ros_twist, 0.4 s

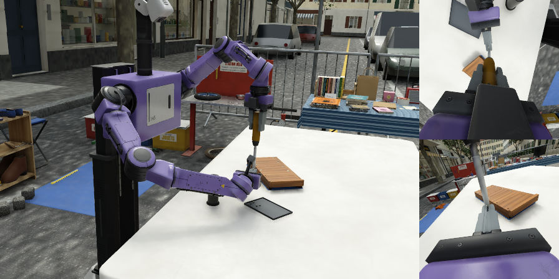R 540 11 847, -12 99 -8, 99 12 0, 2. L 539 20 1026, 0 0 -100, -98 19 0, 30. Base. Camera 1028 -1365 1392, -42 86 -28, 89 45 3

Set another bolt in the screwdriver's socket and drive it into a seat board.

right_twist: {linear: {x: 0.000, y: 0.000, z: 0.000}, angular: {x: 0.00, y: 0.00, z: 0.00}}
right_gripper: {position: 0.000}
left_twist: {linear: {x: 0.001, y: 0.000, z: -0.009}, angular: {x: 0.00, y: 0.00, z: 0.00}}
left_gripper: {position: 0.000}
cmd_vel: {linear: {x: 0.000, y: 0.000}, angular: {z: 0.000}}
